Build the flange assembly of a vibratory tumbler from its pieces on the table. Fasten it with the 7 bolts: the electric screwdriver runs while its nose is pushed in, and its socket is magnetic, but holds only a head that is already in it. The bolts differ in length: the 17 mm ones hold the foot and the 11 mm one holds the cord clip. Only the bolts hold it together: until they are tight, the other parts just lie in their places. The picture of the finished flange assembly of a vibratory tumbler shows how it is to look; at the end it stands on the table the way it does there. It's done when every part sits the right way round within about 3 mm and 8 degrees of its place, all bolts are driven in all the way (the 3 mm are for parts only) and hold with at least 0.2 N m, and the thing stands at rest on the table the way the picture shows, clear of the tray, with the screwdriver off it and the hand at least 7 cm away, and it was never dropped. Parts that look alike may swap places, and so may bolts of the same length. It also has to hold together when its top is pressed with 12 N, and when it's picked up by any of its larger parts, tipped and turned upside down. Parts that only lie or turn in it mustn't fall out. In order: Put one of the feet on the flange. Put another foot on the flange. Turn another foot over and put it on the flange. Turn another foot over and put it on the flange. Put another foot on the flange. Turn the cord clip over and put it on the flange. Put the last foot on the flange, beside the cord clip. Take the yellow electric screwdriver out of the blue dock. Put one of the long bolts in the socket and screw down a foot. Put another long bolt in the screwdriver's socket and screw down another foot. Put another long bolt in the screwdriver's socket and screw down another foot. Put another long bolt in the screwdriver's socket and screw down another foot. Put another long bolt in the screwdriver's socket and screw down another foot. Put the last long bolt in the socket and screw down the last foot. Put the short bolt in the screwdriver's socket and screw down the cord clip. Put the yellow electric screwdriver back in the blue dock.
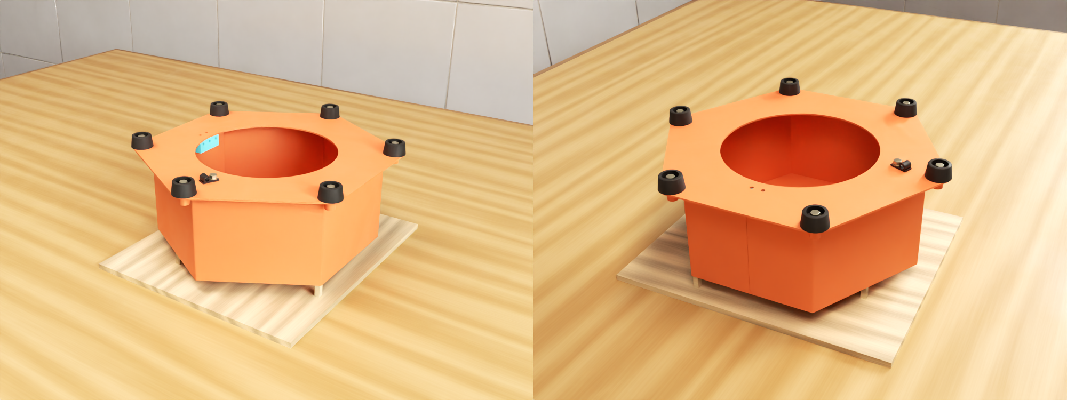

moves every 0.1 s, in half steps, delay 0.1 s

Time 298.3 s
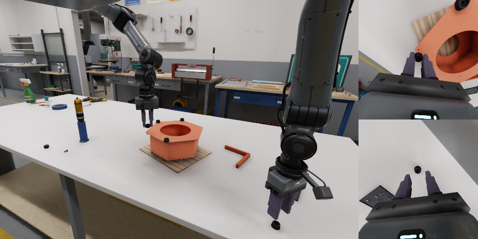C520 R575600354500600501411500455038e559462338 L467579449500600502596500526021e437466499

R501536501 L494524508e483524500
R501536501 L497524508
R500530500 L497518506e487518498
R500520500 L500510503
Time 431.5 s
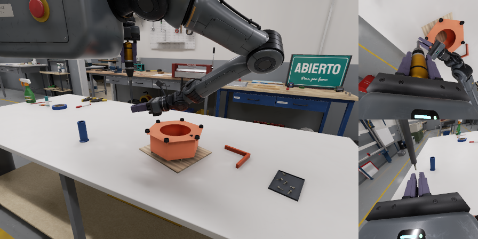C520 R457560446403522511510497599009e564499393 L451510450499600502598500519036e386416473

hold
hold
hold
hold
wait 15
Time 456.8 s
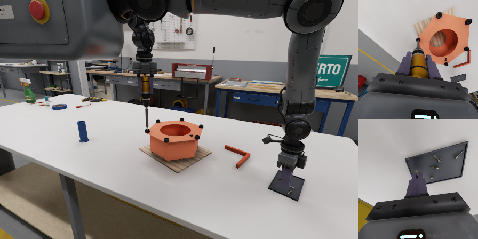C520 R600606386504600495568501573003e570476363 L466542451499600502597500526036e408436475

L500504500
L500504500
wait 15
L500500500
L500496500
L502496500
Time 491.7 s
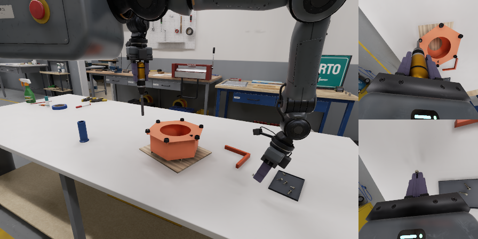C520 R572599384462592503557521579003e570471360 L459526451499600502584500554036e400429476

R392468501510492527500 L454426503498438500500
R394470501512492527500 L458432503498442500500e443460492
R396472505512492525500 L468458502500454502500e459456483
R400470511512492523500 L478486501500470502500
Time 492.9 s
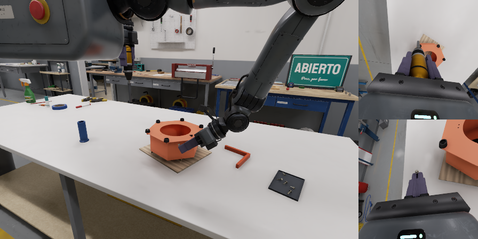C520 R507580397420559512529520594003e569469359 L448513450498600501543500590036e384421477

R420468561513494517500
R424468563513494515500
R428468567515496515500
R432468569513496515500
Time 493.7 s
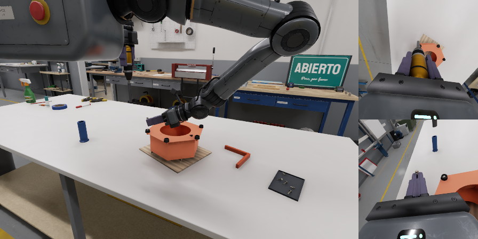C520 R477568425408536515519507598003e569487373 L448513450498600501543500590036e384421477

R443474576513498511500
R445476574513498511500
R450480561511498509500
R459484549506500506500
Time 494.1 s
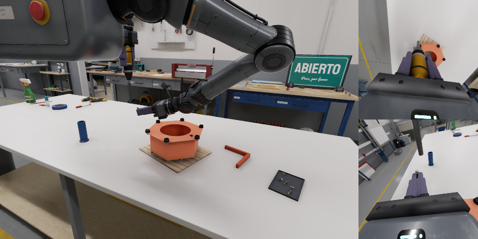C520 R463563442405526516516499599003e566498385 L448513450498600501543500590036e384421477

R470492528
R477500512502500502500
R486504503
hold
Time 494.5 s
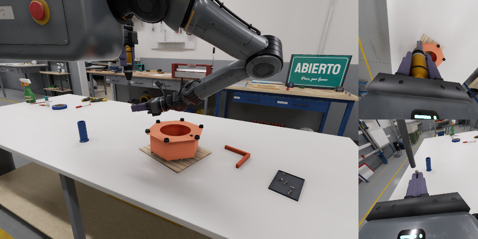C520 R455561449404522516516496599003e563503391 L448513450498600501543500590036e384421477

hold
hold
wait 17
L502502504e502494498
L505506508
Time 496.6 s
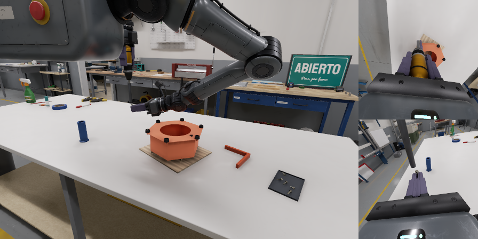C520 R455561449404522517516496599003e563504391 L448513450498600501543500590036e384421477

R500498500 L504508506
L502506502
L500502500
hold
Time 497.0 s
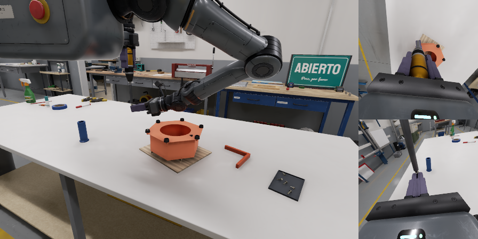C520 R455561449404522517516496599003e563503391 L448515451498600501543500590036e385422477

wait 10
L500498502
L500500502
L500502502
L500504500
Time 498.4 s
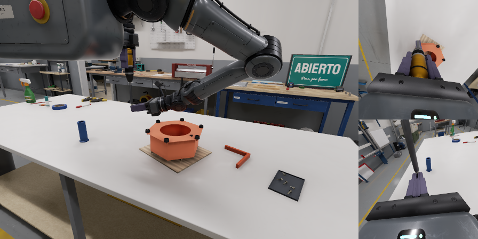C520 R455561449404522517516496599003e563503391 L448516452498600501543500590036e385422477

L500502500500504500500
L502500500500518500500
L502498502500532500500
L502498500500542500500
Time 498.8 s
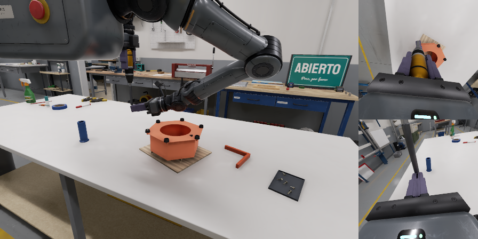C520 R455561449404522517516496599003e563503391 L448517452498600501545500589036e385422478

L500496500500546498500
L500496500500550498500e499486490
L502498500500548500500
L502498500500544500500
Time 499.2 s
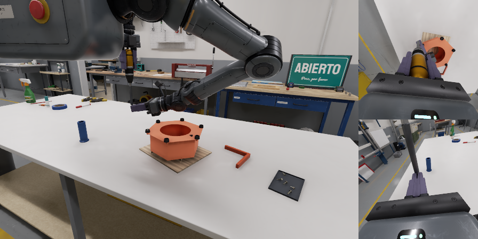C520 R455561449404522517516496599002e563503391 L448517453499600501575500566036e385420476

L500498500500534498500
L500498502500510498500
L500500502500494500500
hold
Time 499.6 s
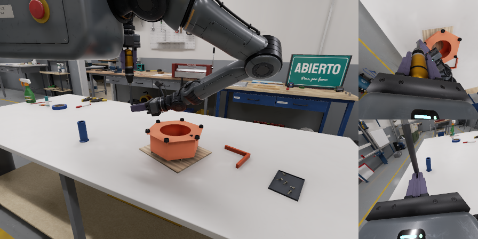C520 R455561449404522517516496599003e563503391 L449517453499600502588500547036e385419476

hold
L500498500
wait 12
R500500502500500500514 L500500500
R500500502500500500507
R500500500
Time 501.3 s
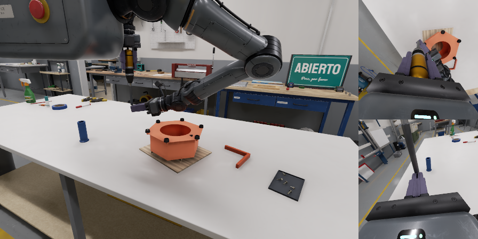C520 R455561449404522516516496599003e563503391 L449517453499600502587500550036e385419476

hold
hold
hold
hold
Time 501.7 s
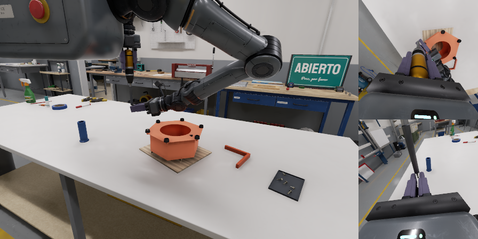C520 R455561449404522517516496599009e563503391 L449517453499600502587500550036e385420476

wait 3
L500490500
L500476500
L500470502
L500470502
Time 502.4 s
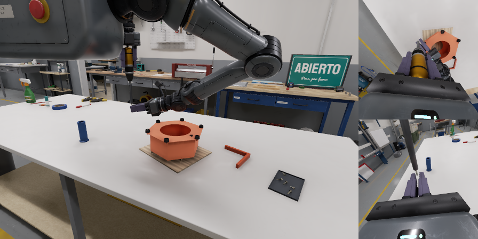C520 R455561449404522517516496599009e563503391 L449515453499600502587500550036e385419475

L500478500
L500490500
L500496500
hold
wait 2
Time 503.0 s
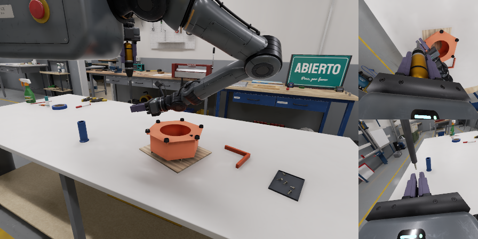C520 R455561449404522517516496599009e563503391 L449511453499600502587500550036e383417474

hold
hold
hold
hold
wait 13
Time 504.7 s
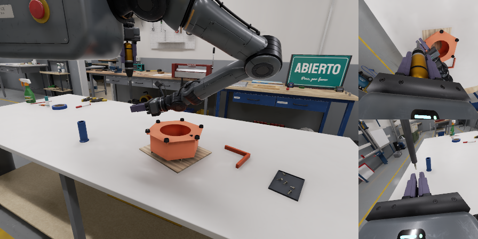C520 R455561449404522517516496599009e563503391 L449511453499600502587500550036e383417474

hold
hold
hold
hold
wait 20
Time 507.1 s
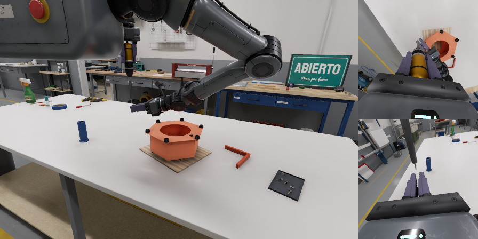C520 R455561449404522517516496599009e563503391 L449511453499600502587500550036e383417474

hold
hold
hold
hold
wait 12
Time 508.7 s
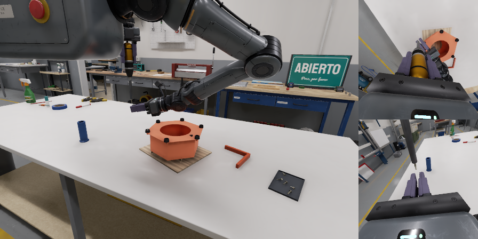C520 R455561449404522517516496599009e563503391 L449511453499600502587500550036e383417474

hold
hold
hold
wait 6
R508500497498500500500 L504502504500494500500
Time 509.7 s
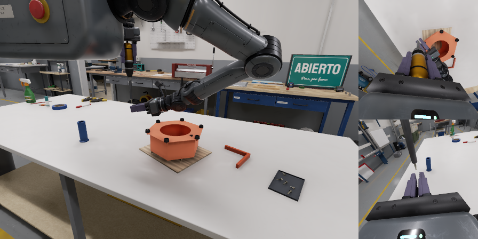C520 R455561449404522517516496599009e563503391 L449511453499600502587500550036e383417474

R523500490496502500500 L511508511500482500500
R540504475486504501500 L519514521500466500500e514512503
R553512452468506504500 L528520532500448500500
R560520436456510505500 L533528538500438500500
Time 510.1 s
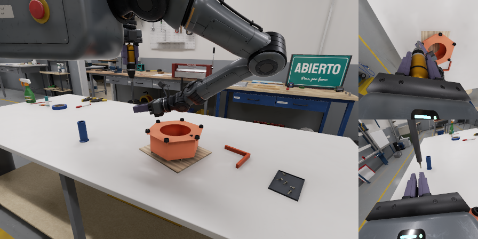C520 R460561447404523517518501598009e564501388 L451513456499600502579500561036e385418475

R565522428452512503500 L537532540500432500500
R567524425450512501500 L539532540500430500500e533534512
R570526429448512501500 L537532542500430500500
R572526431448514501500 L535534544500430500500
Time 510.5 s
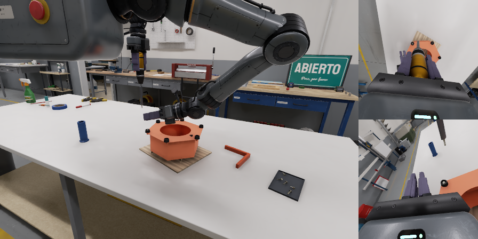C520 R474565431405526517526536590009e568491375 L459520463498600500539501592036e392426478

R574526433448514499500 L535532546502430500500
R578528437446516498500 L535532544502430500500e530536504
R580530443446518496500 L537532544500430500500
R581530447446520496500 L537532542500432498500
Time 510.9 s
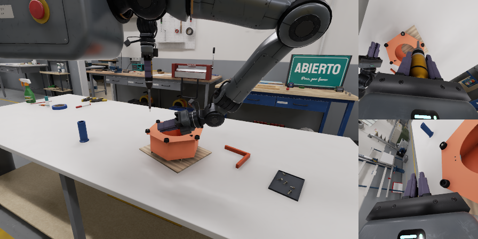C520 R490570416407533515535568564009e570481367 L467528471498600500485500599036e399435480

R583532446445520494500 L535530538502436498500
R585532450445522494500 L530528534500442500500
R587534456445524492500 L526526528500454500500e528528494
R592534460445526490500 L517524519500470500500
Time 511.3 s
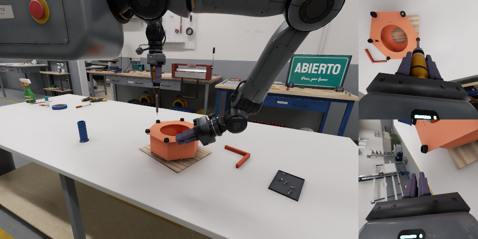C520 R508575405411543514546586524009e570474362 L476535479498600498440501580036e406445480

R594532466447530487500 L507520510500486500500
R598530474449532487500 L502516502
R601530479449532487500
R601528485451534485500
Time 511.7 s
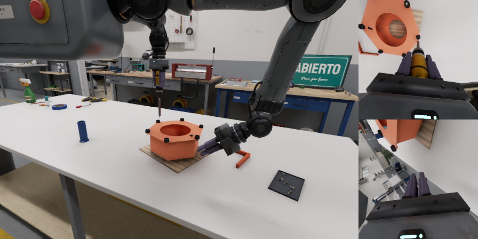C520 R526581398417555513553583483009e570471360 L478540482498600498429500570036e409449480

R602528491453536485500
R602528497455536483500
R601528505455536483500
R601528511459538483500
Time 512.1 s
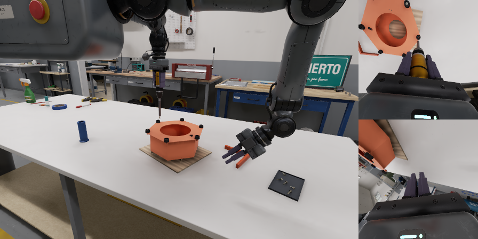C520 R548586396427568511550564441009e570472361 L479540482499600498429500571036e409449480

R603528511461540481500
R603528513463542480500
R601528519467542480500 L500498500
R599526520468540478500
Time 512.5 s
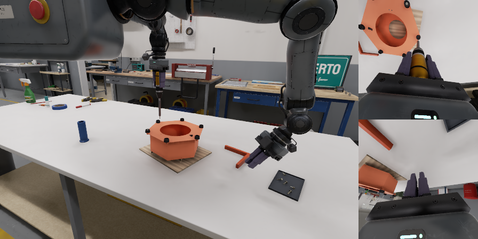C520 R573593400442581508530531410009e570479367 L479540482499600498429500571036e409449480

R597524520472540478500e497538548
R587526516477536481500
R571528511481530483500
R543528507487518489500
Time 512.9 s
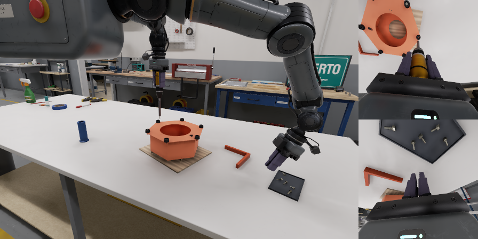C520 R593598404457590506503508400009e569489377 L479540482499600498429500571036e409448480

R518526505496506494500
R504520504
R500510500
R502502500
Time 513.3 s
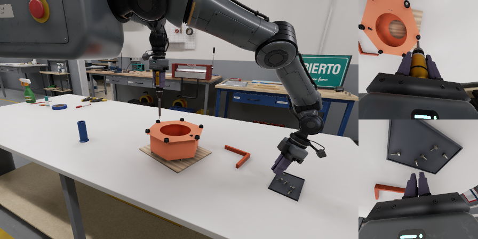C520 R599604406462592504495502400009e566496384 L479540482498600498429500571036e409449480

hold
hold
hold
hold
hold
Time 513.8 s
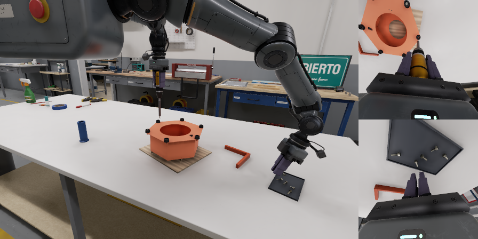C520 R599604406462592504495502400009e566496384 L479540482499600498429500571036e409449480

hold
hold
hold
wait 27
R504506500 L496498496
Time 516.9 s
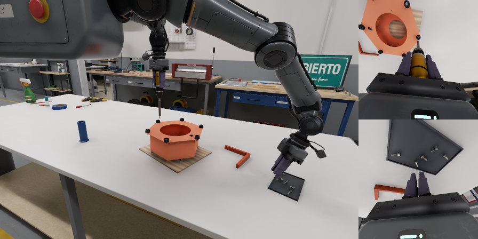C520 R599604406462592504495502400009e566496384 L479540482499600498429500571036e409449480

R510518495500502500500e491524521 L489500487
R510524497 L487502485
R508518499 L491504491
R506512502 L498504498
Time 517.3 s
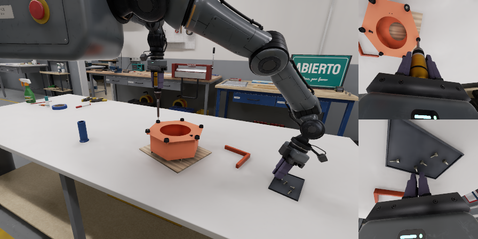C520 R600607405462592504494502400009e564501388 L477541479499600498429500571036e407449481

R504508500 L500502500
R500508500
R500508500
R500508502
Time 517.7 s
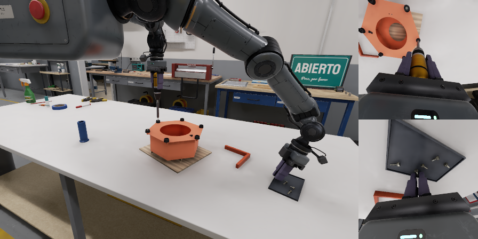C520 R601609405462592504494502400009e563504391 L476542479499600498429501571036e407449481

R502508500
hold
R500502500
R500502500500500500491
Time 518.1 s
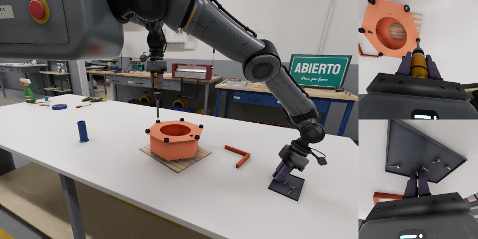C520 R601611405462592504494502400009e561506392 L476542479499600498429500571036e407449481

hold
hold
hold
hold
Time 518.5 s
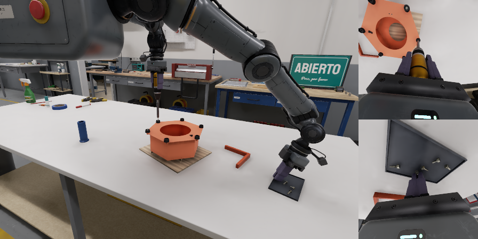C520 R601611405462592504494502400003e561506392 L476542479499600498429501571036e407449481

hold
hold
hold
hold
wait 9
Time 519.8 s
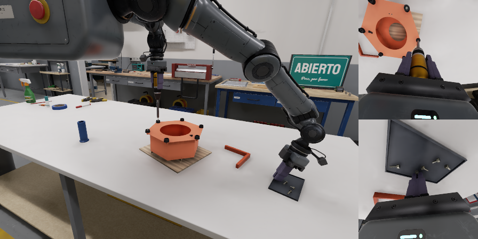C520 R601611405462592504494502400003e561506392 L476542479499600498429500571036e407449481

R500494502 L500498500
R498480502 L500500500
R500472502 L500502500
R502472500 L502502498
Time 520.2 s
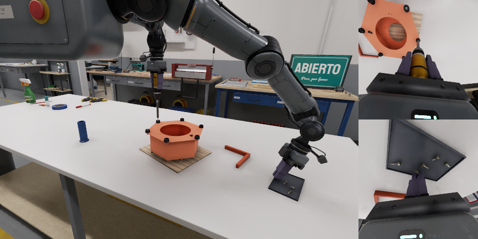C520 R601608405462592504494502400003e563503391 L476542479499600498429500571036e407449481

R498482500 L500502498
R498492502 L500502500
hold
R500500500
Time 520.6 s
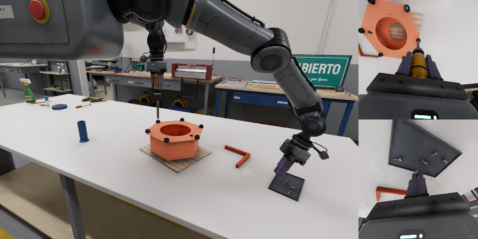C520 R601605405462592504494502400003e565499388 L476542479499600498429500571036e407450481

hold
L498502500
hold
hold
L500502500
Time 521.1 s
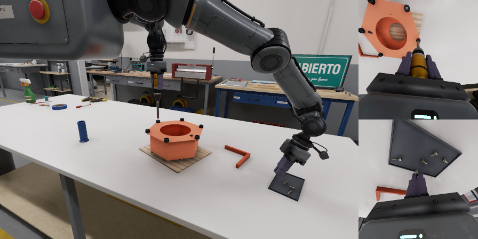C520 R601605405462592504494502400003e565499388 L476542479499600498429501571036e407450481

hold
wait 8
L500496500
L500492500
hold
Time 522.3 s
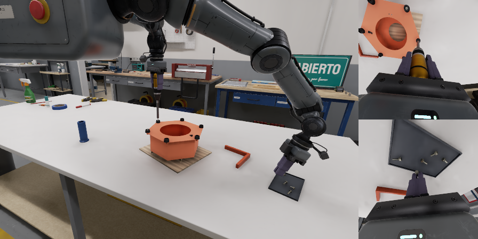C520 R601605405462592504494502400003e565499388 L476542479498600498429500571036e407450481

L500496502
hold
hold
L500500500
L500502502
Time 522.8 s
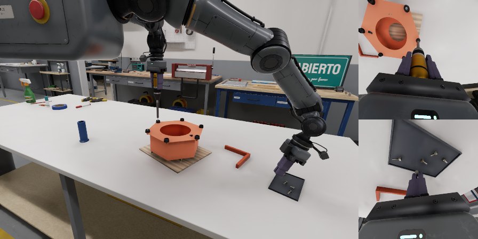C520 R601605405462592504494502400003e565499388 L476542479499600498429500571036e407450481

L500504502
L502504500
hold
L500504500
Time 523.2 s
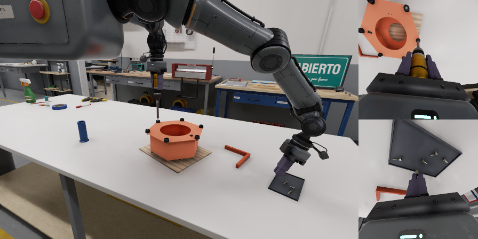C520 R601605405462592504494502400003e565499388 L476542479498600498429500571036e407450481

hold
hold
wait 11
L500500500
L502496500
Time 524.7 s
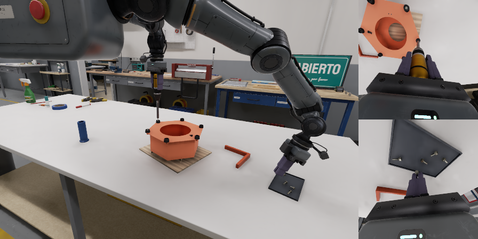C520 R601605405462592504494502400003e565499388 L476543479498600498429500571036e407450481

L502494500
hold
L500494500
hold
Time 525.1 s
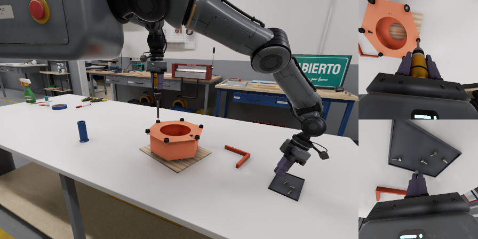C520 R601605405462592504494502400003e565499388 L477542479499600498429500571036e407450481

L500498500
L500502500
L500504500
L500504502
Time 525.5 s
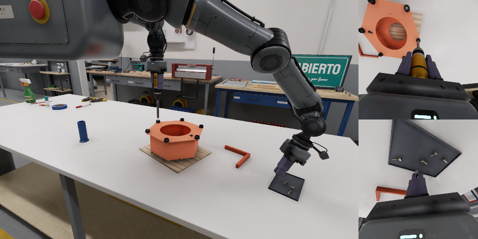C520 R601605405462592504494502400003e565499388 L476542479499600498429500571036e407450481

L500502502
hold
hold
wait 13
L500502500
